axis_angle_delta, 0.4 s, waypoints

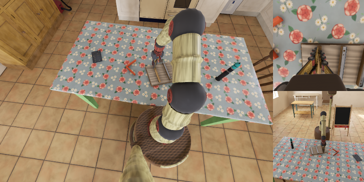R 581 -190 811, 4 -1 -100, -3 -100 0, 2. Base. Camera 34 170 1632, 38 -13 -91, -31 -95 0

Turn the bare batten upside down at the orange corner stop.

position: 0.0 0.0 0.0; rotation: -0.80 -0.60 -0.06 0.2; gripper: 3.0
base: 0.0 0.0 0.0
